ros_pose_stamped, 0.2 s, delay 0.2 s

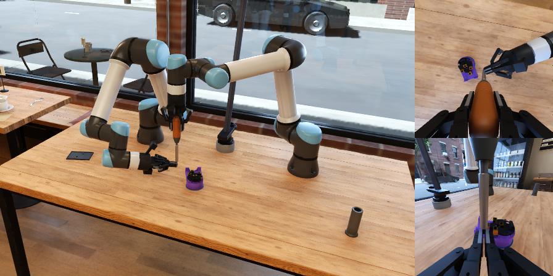R 413 -123 853, -57 80 -21, 81 58 0, 3. L 401 -105 1038, -1 0 -100, 17 -98 0, 35. Camera 1699 484 1664, -85 -30 -43, -35 94 4
right_pose: {position: {x: 0.4127, y: -0.1230, z: 0.8535}, orientation: {x: -0.356, y: -0.690, z: -0.287, w: 0.561}}
right_gripper: {position: 0.0026}
left_pose: {position: {x: 0.4013, y: -0.1046, z: 1.0381}, orientation: {x: -0.996, y: -0.087, z: 0.005, w: 0.002}}
left_gripper: {position: 0.0347}

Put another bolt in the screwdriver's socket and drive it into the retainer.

right_pose: {position: {x: 0.4128, y: -0.1232, z: 0.8554}, orientation: {x: -0.355, y: -0.690, z: -0.288, w: 0.562}}
right_gripper: {position: 0.0000}
left_pose: {position: {x: 0.4004, y: -0.1042, z: 1.0376}, orientation: {x: -0.996, y: -0.087, z: 0.003, w: -0.005}}
left_gripper: {position: 0.0249}
